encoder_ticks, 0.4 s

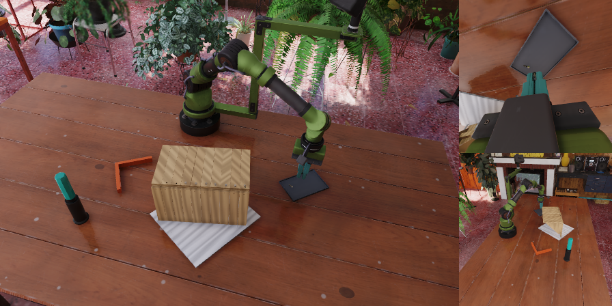R joints -45 45 29 79 -46 75 -120, 244 441 79, 4 -3 -100, 6 100 -3, 6. Camera 1028 377 887, -70 -17 -70, -25 97 2
1541,2556,2373,2946,1519,2897,688,6

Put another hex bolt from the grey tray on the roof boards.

1489,2439,2309,2948,1418,3034,689,0
